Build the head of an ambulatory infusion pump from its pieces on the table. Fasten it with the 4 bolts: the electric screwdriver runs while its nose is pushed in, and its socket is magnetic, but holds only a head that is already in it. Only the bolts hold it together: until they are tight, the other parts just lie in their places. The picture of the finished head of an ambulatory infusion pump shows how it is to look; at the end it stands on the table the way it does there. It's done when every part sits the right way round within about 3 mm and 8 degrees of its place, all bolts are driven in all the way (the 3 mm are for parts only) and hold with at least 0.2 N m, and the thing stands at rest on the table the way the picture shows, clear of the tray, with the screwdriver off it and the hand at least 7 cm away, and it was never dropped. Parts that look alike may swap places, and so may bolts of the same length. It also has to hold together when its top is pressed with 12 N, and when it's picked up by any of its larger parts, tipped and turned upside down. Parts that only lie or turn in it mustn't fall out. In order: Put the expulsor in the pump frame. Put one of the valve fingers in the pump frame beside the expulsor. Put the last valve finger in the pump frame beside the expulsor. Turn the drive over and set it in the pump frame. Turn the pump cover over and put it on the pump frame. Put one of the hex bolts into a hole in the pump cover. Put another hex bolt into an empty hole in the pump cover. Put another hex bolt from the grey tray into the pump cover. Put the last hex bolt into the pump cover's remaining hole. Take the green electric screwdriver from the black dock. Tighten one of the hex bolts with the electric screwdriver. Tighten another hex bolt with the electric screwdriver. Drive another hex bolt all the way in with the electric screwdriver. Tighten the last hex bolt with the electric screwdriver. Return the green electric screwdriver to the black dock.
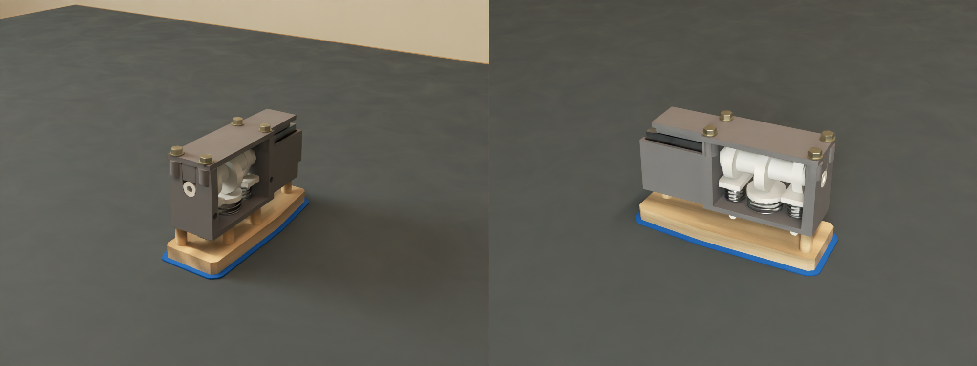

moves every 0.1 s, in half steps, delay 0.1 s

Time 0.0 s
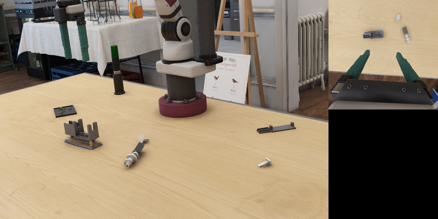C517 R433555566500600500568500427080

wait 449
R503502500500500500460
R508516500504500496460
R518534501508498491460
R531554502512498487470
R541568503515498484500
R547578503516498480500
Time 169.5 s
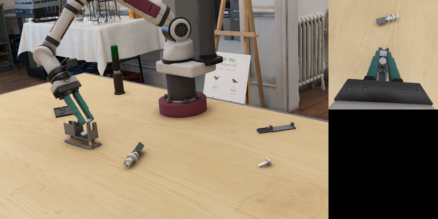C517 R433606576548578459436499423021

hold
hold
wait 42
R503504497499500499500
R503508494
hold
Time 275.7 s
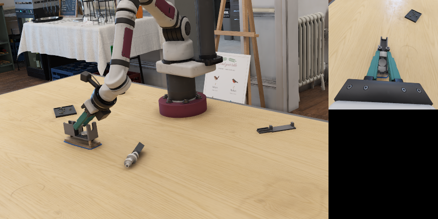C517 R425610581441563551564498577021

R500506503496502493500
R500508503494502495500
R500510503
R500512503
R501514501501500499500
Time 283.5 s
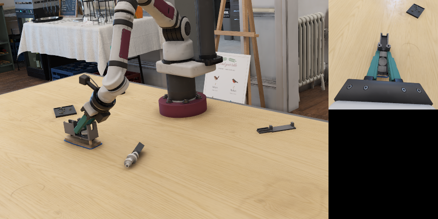C517 R425613582443566549564498577021

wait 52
R501500501
R500502503499500499500
R500504503
R500506500499502499500
hold
R499506499
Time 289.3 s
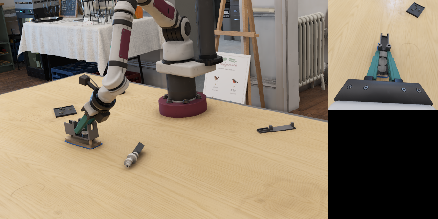C517 R425614582444567549565498576021

R499504499499500499500
hold
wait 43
R499502499500500500514
R499502499500500500509
hold
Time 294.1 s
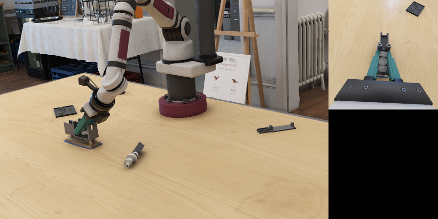C517 R425614582445567550565497576021

R500502500
hold
hold
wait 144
R504486496
R511468491
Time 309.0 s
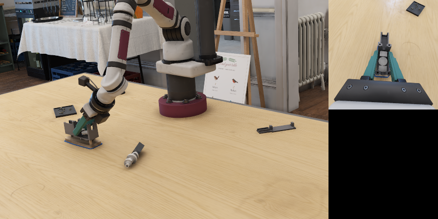C517 R425614582445567549565498576030

R518444487
R523428484499500499500
R534440469494496483500
R548466452487492464518
R555492441480488451500
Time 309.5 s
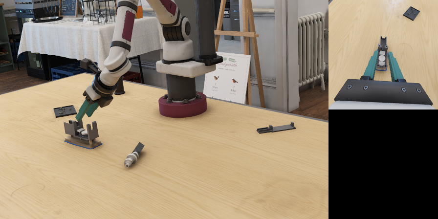C517 R432600576449573545563495578030

R556508440475486447500
R557518444474484446500
R560524447475484444500
R562530448474482446500
R562534448471482446500
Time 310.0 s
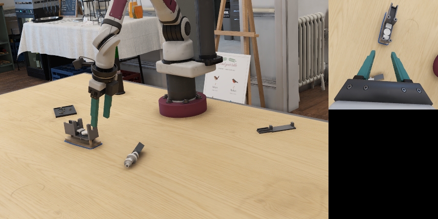C517 R448603562486596525546484587048

R563526452470482447500
R569514458467482447500
R568512465467484453500
R561518470470488461500
R542526482481492474500
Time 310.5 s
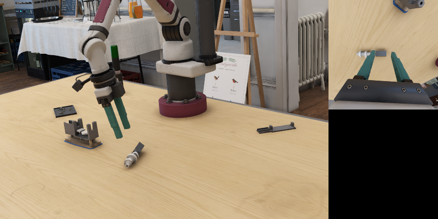C517 R465609552527596501526492596048

R520532494
R507524498
R503512500
hold
hold
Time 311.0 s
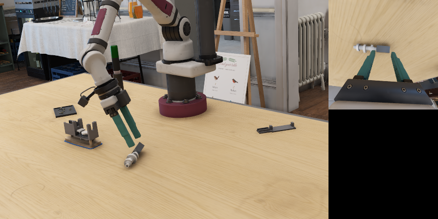C517 R470614550535594496523495597048

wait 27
R500502500
R501512499
R503522497
R500520497
R499512499
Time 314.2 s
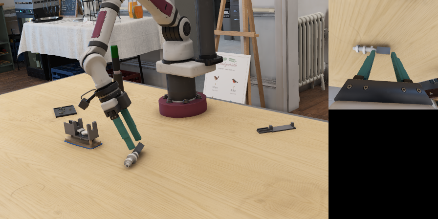C517 R470617550535593496523495597048

hold
hold
R500500500500500500460
R500500500500500500460
R500500500500500500460
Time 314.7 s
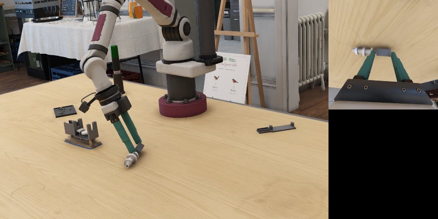C517 R470618550535594496523495597043

R500500500500500500490
R500500500500500500490
R500500500500500500490
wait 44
R501494499
R500478497
R503468497503502506500
R511474497511502521500
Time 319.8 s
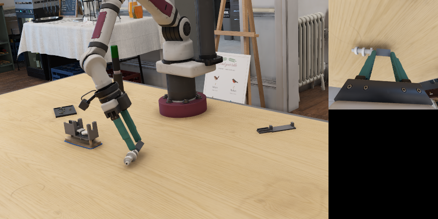C517 R470614549534594497524495597043

R524486495515504536500
R529494492516504545500
R531496490513502548500
R532494492510502551500
R535492494510504553500
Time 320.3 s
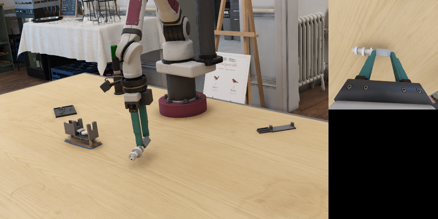C517 R478612548488599509530495595043

R537492496510506553500
R535496497507508551500
R528504499502508545500
R520512499500506535500
R510522498499504518500
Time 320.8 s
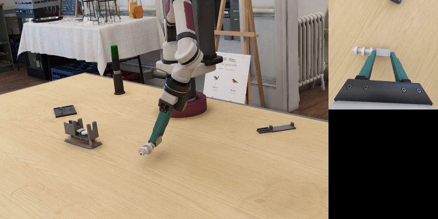C517 R485613547453587514535504594043

R501526499497502506500
R499522501
R500514503
R500506500
R500502500500500500500
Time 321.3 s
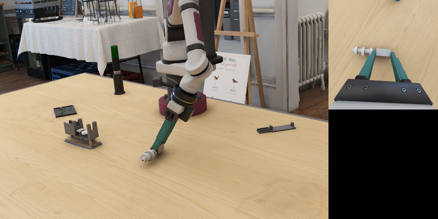C517 R485618547451586513536506593043

hold
hold
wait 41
R500504500
R500510503497502500500
R500508503
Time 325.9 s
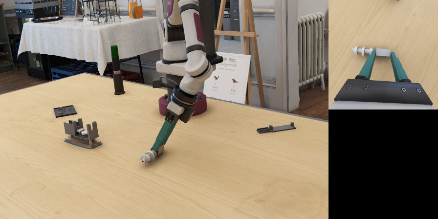C517 R485619548451586513536506593043

R500504500500500500514
R500500500500500500505
hold
hold
hold
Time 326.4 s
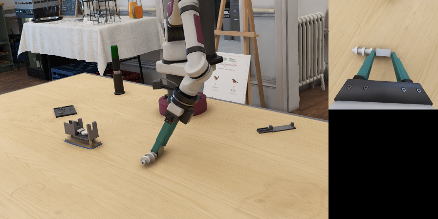C517 R485619548451586513537507593048

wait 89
R503490500
R507474498
R504462501501498490500
R499462504501496476500
R490474505499494460500
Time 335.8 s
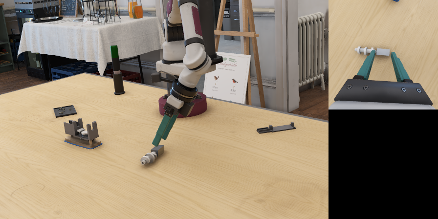C517 R486613548458590512536504593048

R485488502494494451500
R482494502487494447500
R485492505484494447500
R490492505481496450500
R497494500480498451500
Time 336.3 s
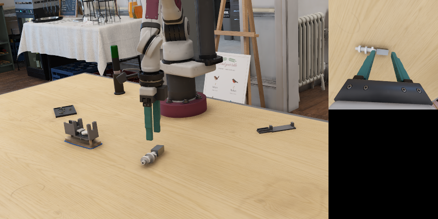C517 R482610549503600501531498595048

R500494503478500453500
R500490506477504451500
R500496503474508457500
R501510496475508466500
R501522493481506479500
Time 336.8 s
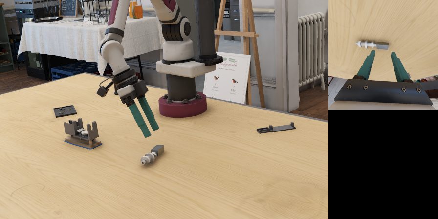C517 R482609550541589480535505593048

R503530494
R503524497
hold
hold
hold
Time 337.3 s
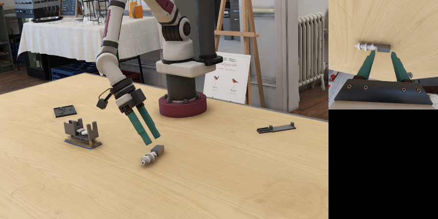C517 R482613549544587476537507593048

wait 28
R501506499
R504516498500500497500
R504522498
R504522498500500497500
R504516498500500497500
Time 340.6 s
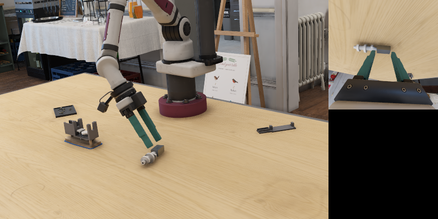C517 R483617548545586476537506593048

R503510500
R500506500
hold
hold
R500498500500500500460
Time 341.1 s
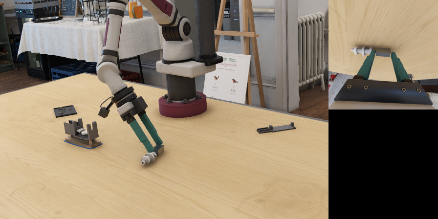C517 R484619548546586476537506593048

R500498500500500500460
R500500500500500500460
hold
R500500500500500500490
R500500500500500500490
R500500500500500500490
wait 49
R500486500
R500470500501500501500
